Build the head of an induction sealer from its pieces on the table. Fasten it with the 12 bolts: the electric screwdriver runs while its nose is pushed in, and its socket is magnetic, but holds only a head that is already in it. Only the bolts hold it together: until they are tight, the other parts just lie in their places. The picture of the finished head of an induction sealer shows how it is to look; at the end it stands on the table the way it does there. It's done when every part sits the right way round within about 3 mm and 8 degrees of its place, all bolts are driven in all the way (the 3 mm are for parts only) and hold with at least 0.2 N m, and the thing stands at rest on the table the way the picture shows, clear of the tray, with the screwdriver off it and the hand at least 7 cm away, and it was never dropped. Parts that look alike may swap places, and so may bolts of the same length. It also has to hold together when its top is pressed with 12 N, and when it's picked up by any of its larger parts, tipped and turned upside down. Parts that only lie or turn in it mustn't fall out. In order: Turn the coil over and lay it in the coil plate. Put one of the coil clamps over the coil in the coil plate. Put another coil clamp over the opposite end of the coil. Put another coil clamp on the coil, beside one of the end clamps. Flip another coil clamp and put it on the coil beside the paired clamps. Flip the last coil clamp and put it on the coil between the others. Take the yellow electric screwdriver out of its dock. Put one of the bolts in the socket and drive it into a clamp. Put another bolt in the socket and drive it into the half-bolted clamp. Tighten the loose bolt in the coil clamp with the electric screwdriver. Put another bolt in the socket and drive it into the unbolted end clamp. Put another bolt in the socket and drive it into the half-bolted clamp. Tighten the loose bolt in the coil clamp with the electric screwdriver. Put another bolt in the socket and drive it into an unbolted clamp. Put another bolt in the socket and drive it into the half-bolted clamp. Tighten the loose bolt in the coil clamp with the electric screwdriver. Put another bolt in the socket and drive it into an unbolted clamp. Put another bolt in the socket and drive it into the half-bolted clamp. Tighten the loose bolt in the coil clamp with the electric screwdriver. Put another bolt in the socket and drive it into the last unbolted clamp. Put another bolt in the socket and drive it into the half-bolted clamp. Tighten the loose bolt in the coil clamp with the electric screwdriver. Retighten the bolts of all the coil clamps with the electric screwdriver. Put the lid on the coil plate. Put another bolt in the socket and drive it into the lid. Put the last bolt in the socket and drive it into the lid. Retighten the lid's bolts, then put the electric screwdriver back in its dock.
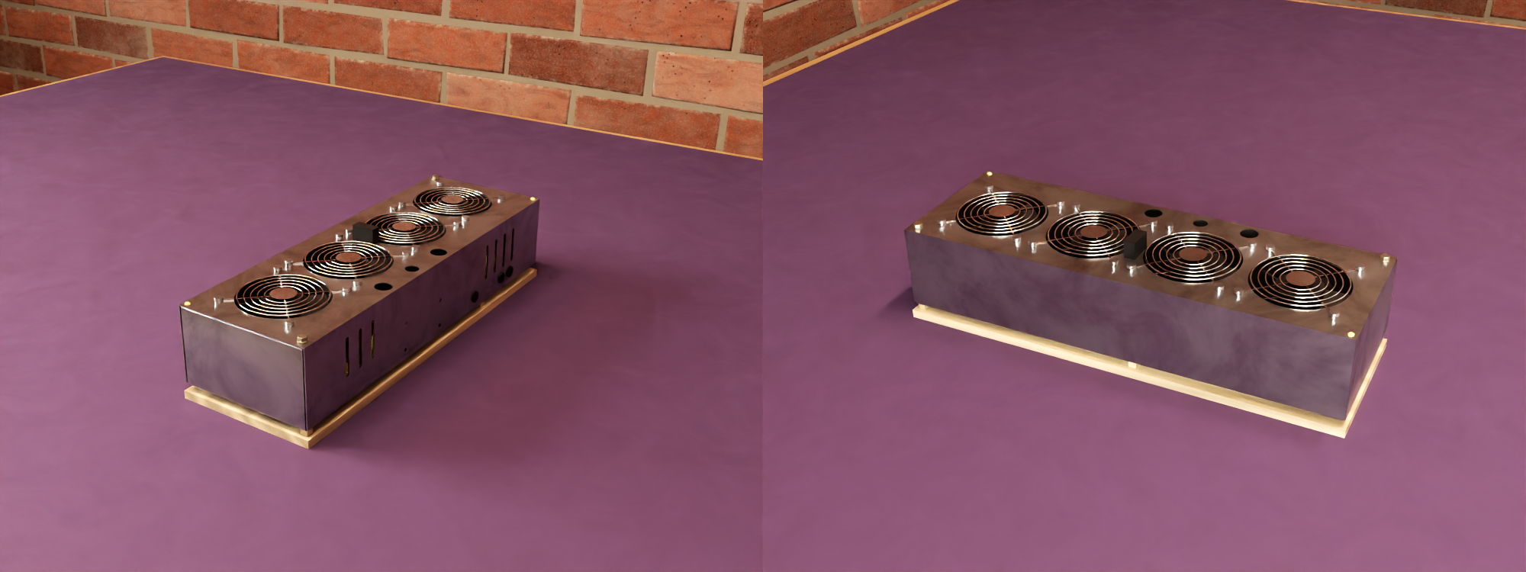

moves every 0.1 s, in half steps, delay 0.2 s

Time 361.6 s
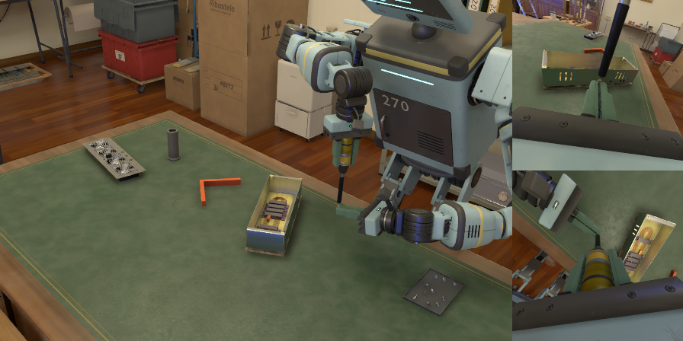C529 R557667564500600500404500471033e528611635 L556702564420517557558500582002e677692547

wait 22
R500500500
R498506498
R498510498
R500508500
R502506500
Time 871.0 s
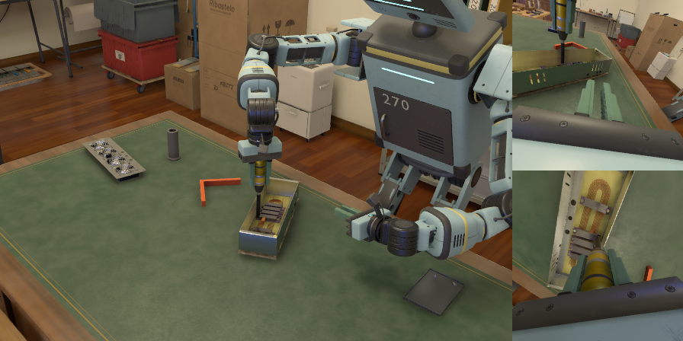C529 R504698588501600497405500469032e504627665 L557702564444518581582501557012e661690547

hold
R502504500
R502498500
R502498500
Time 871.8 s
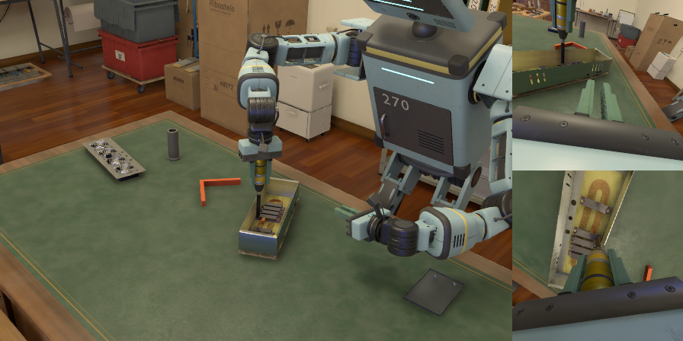C529 R504697589501600497405500470032e504627665 L557702564444518581582501557012e661690547

hold
hold
hold
R500504500
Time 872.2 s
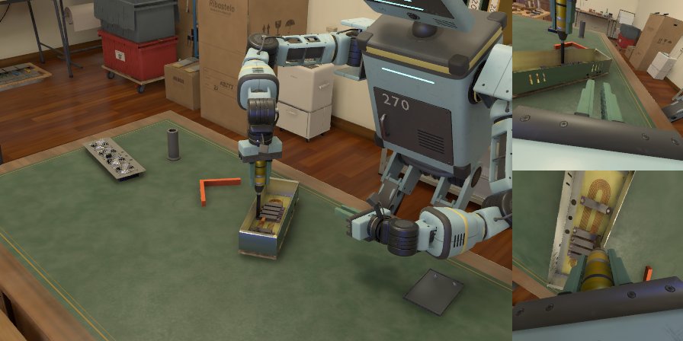C529 R504698589501600497405500470032e504627665 L557702564444518581582501557012e661690547

R500498500
R500496500
hold
hold
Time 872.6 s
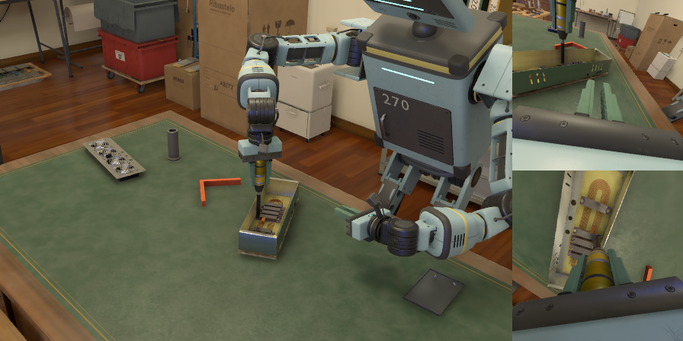C529 R504697588501600497405500470032e504627665 L557702564444518581582501557012e661690547

hold
hold
hold
hold
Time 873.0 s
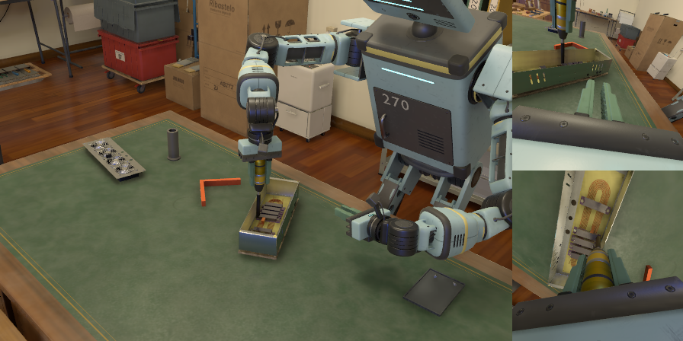C529 R504697589501600497405500470032e504627665 L557702564444518581582501557012e661690547

hold
hold
hold
hold
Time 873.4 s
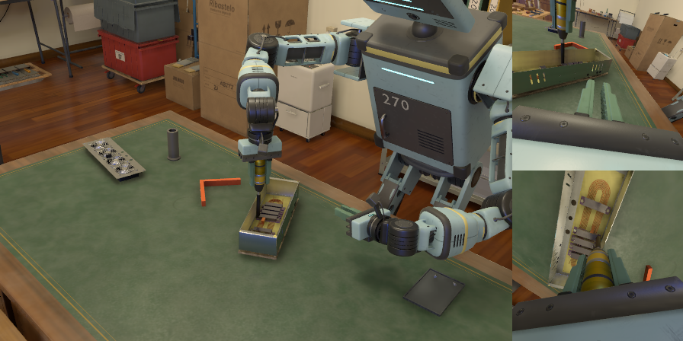C529 R504697589501600497405500470032e504627665 L557702564444518581582501557012e661690547

hold
R500500500500496500500
R500498500500494500500
R500496500500496500500
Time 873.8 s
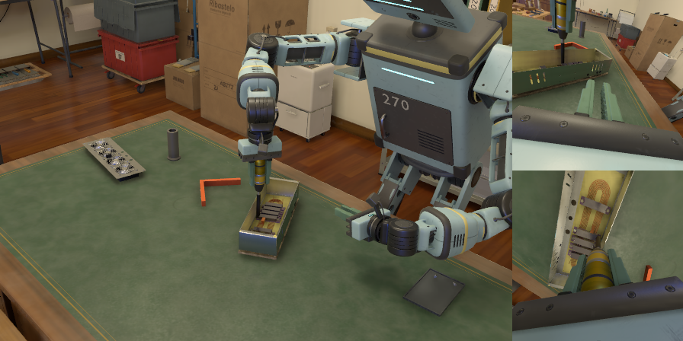C529 R504697589501600497405500470032e504627665 L557702564444518581582501557012e661690547

R500494500500498500500
R500490500
R500486500
hold
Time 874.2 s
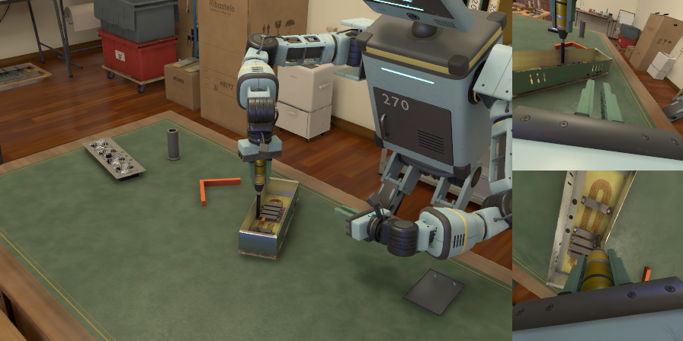C529 R504697589501600497406500467032e504627666 L557702564444518581582501557012e661690547

hold
hold
hold
hold
hold
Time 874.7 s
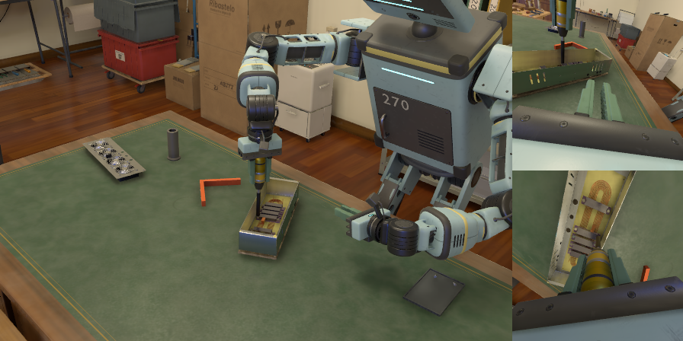C529 R504695589501600497406500467032e504626666 L557702564444518581582501557012e661690547

R500494500
R500482500500504500500
R508474497500508500500
R535478491
R561490485
R571498484
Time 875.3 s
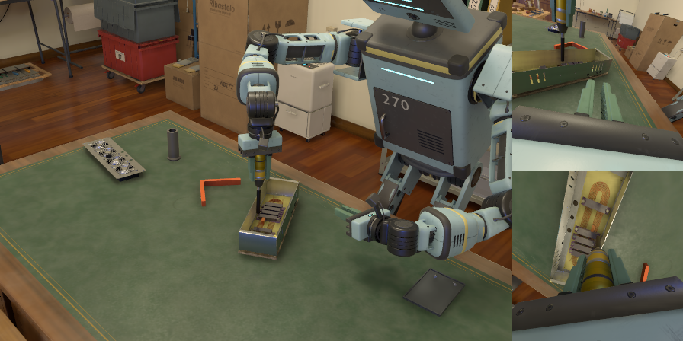C529 R506692588501600497404500470032e505624665 L557702564444518581582501557012e661690547

R563504487
R537512495
R510518499e502502494
R500518500
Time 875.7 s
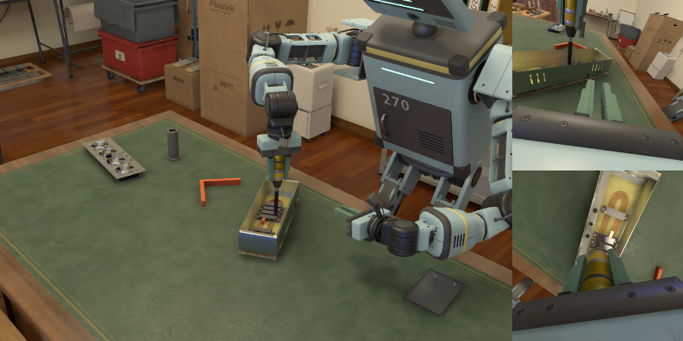C529 R519692585501600497405500470032e506624661 L557702564444518581582501557012e661690547

R500512500
R500508500
R500504502
R498504504
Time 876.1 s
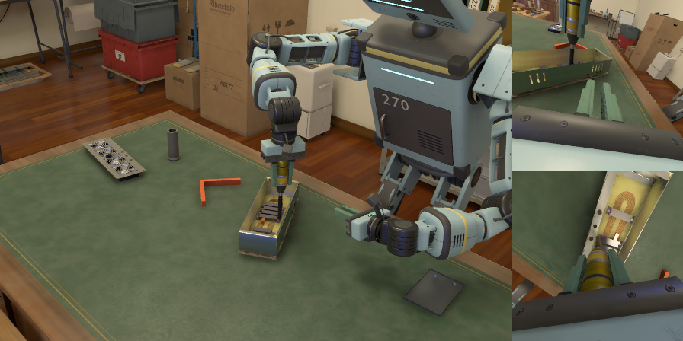C529 R520696585501600497404500470032e507625660 L557702564444518581582501557012e661690547

R496504506
R494504504
R496504498
R498504496
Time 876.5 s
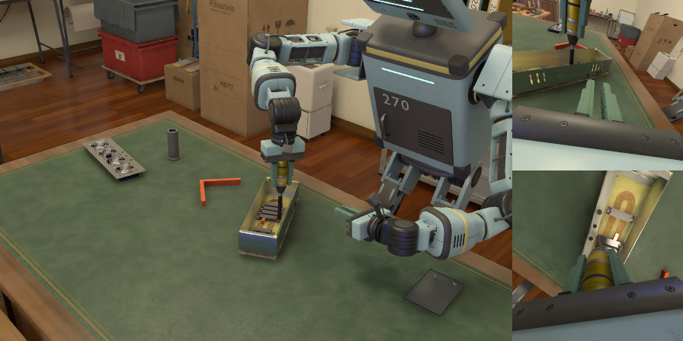C529 R519696585501600497405500470032e506625661 L557702564444518581582501557012e661690547

R500504496
R500508500
R500512502
R498514502
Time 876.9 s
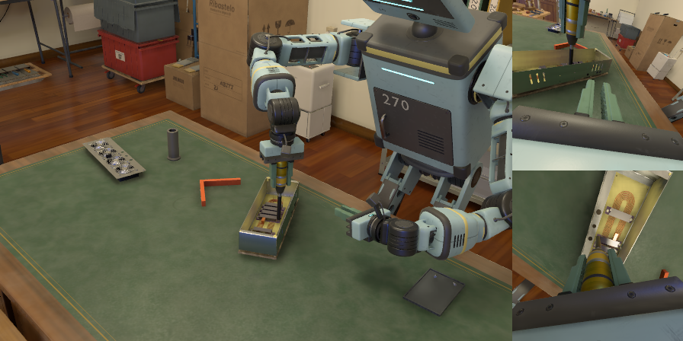C529 R519696585501600498404500470032e507625660 L557702564444518581582501557012e661690547

R498514502
hold
hold
hold
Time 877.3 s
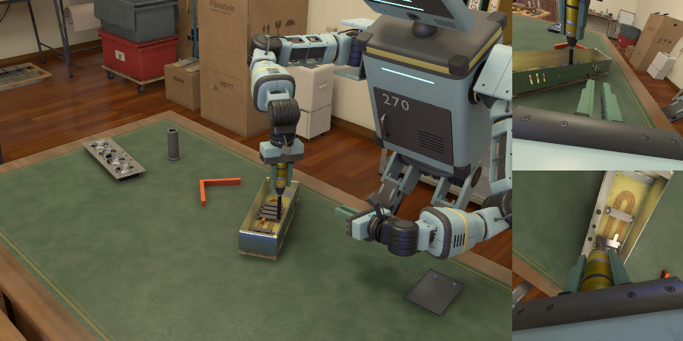C529 R519697585501600497404500470032e506626660 L557702564444518581582501557012e661690547

hold
R500512502
hold
hold
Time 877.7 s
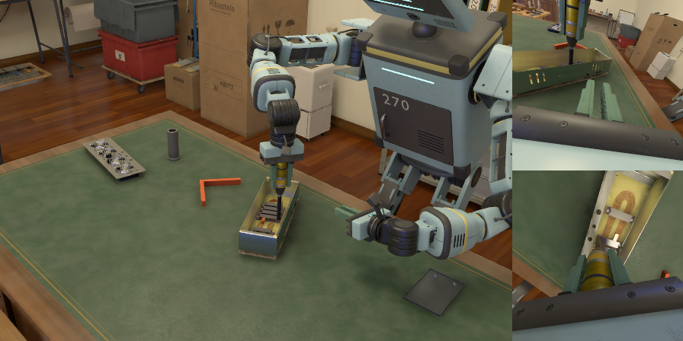C529 R519697585501600497404500470032e506626660 L557702564444518581582501557012e661690547

hold
R500512500
hold
R500510500
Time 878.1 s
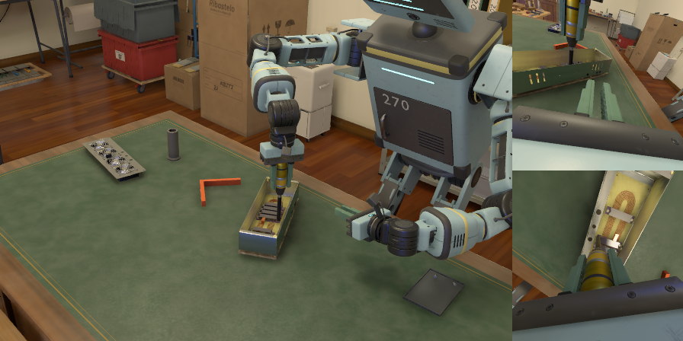C529 R519697585501600497405500470032e506626660 L557702564444518581582501557012e661690547

hold
hold
R498510502
hold
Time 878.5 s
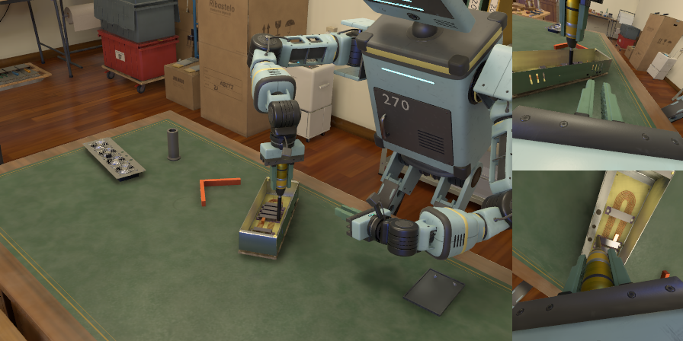C529 R519698585501600497405500470032e507626660 L557702564444518581582501557012e661690547

R500510502
hold
hold
hold
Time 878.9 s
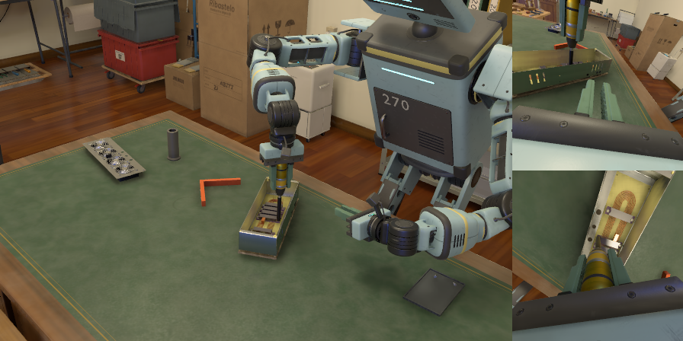C529 R519698585501600497404500470032e506626660 L557702564444518581582501557012e661690547

hold
hold
hold
hold
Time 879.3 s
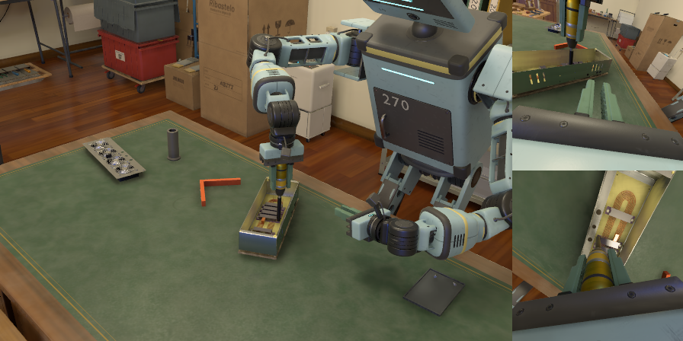C529 R519698585501600497404500470032e506626660 L557702564444518581582501557012e661690547

hold
hold
R500506500
R500502500
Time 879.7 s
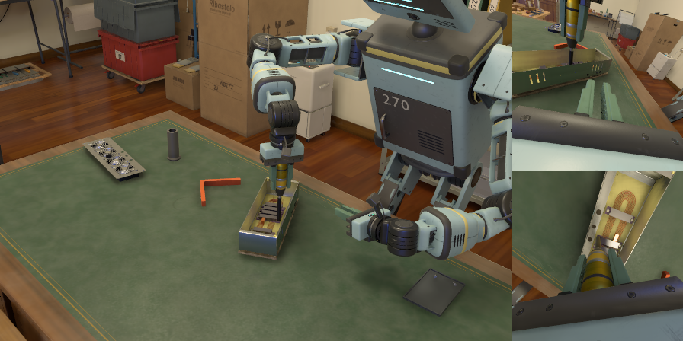C529 R519698585501600497405500470032e506626660 L557702564444518581582501557012e661690547

R500498502
R500498502
R500504502
R500508500
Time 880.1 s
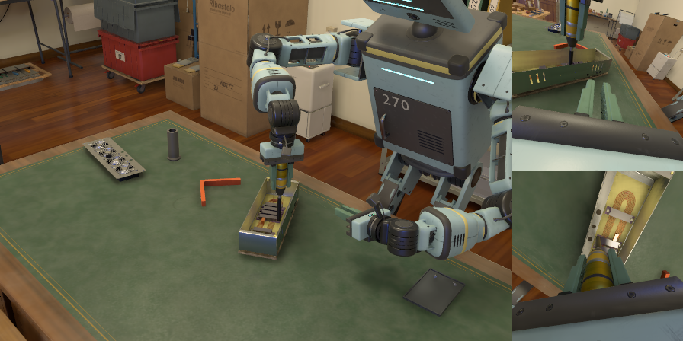C529 R519697585501600497405500470032e506626660 L557702564444518581582501557012e661690547

R500512500
R500512500
hold
hold
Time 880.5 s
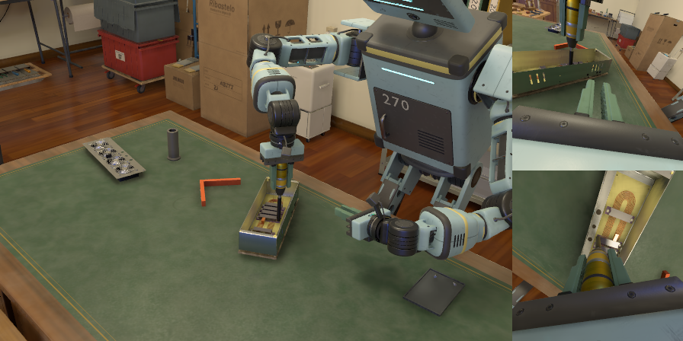C529 R519698585501600497405500470032e506626660 L557702564444518581582501557012e661690547

R500506502
R500500502
R500496502
hold
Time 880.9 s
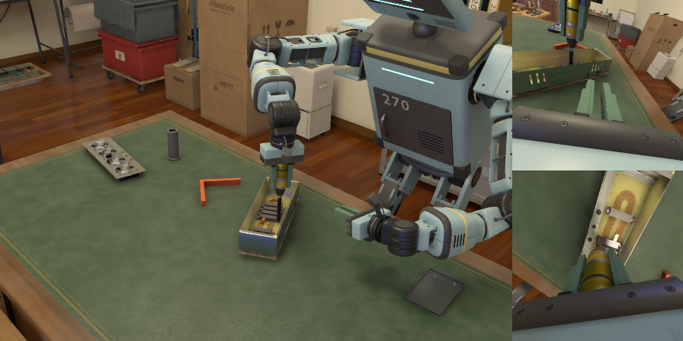C529 R519698585501600497405500470032e506626660 L557702564444518581582501557012e661690547

hold
hold
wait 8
R500500500
R500500500502496500500
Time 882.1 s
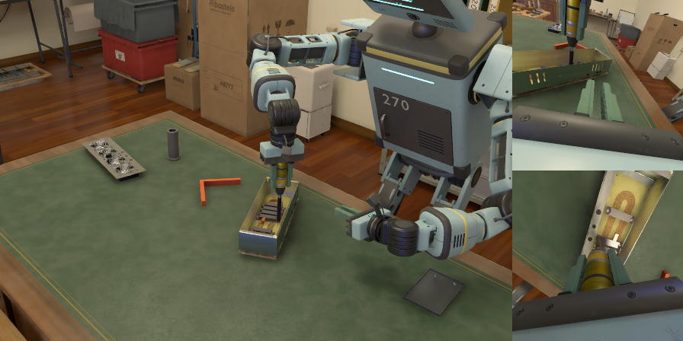C529 R519697585501600497405500470032e506626661 L557702564444518581582501557012e661690547

R500498500500492500500
hold
R498496500
R498490498
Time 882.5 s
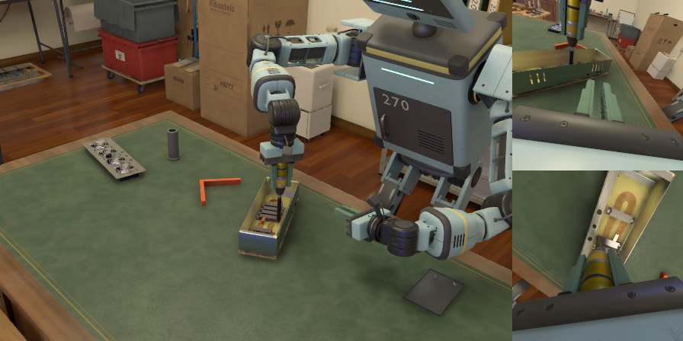C529 R519697585501600497406500467032e506626661 L557702564444518581582501557012e661690547

R498486498
hold
hold
hold
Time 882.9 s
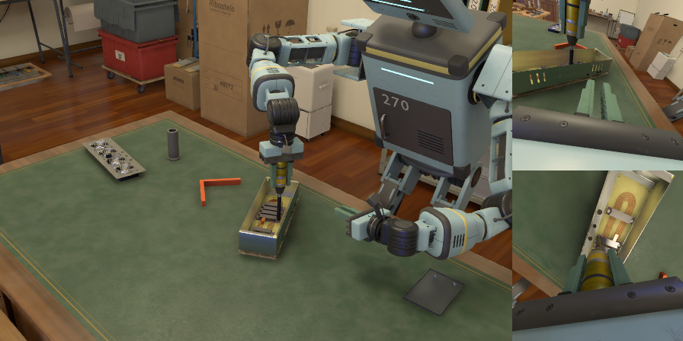C529 R519695585502600497406500467032e506625661 L557702564444518581582501557012e661690547

hold
hold
hold
hold
hold
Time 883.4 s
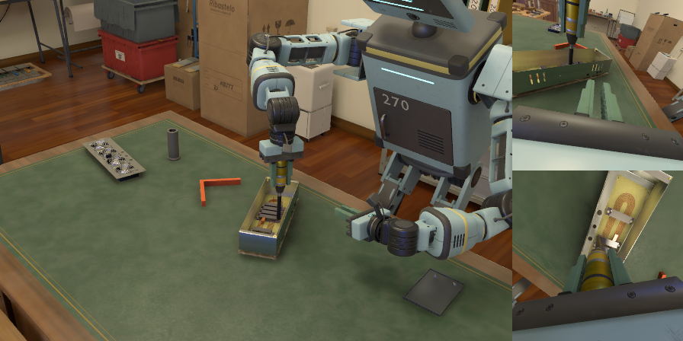C529 R519695585501600497406500467032e506625661 L557702564444518581582501557012e661690547

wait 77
R500496500
R500488500
R502480506
R508484525
R513492537
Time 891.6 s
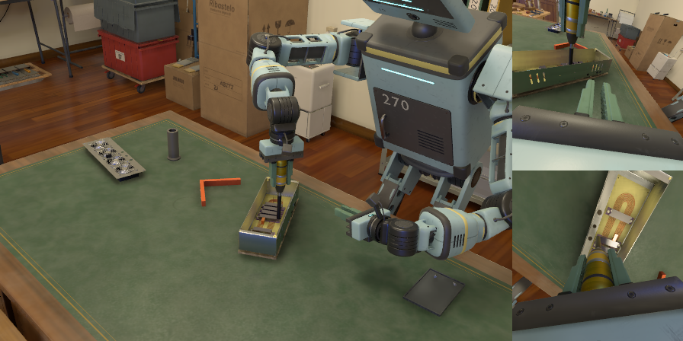C529 R519694585501600497406500467032e506624661 L557702564444518581582501557012e661690547

R508502529
R503510510
R502516500
R500516500
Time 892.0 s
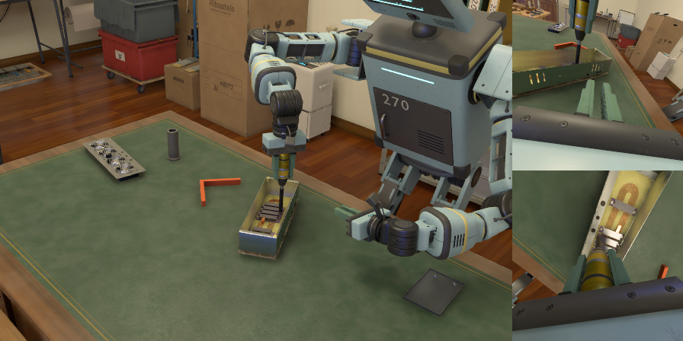C529 R521693591501600496406500467032e504624666 L557702564444518581582501557012e661690547

R500512502
R500508502
R500504502
R498504504
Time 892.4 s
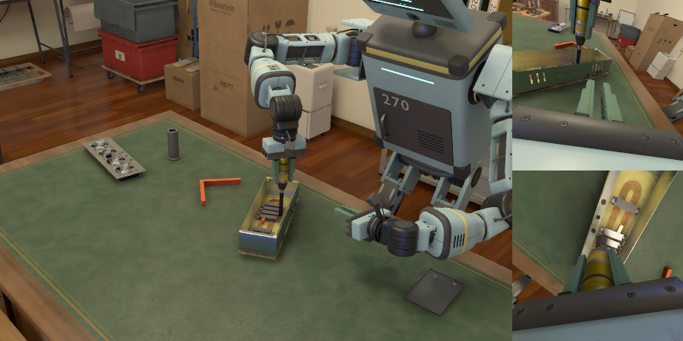C529 R521696590501600497406500467032e504625666 L557702564444518581582501557012e661690547

hold
R496504500
R498504496502500500500
R500504494
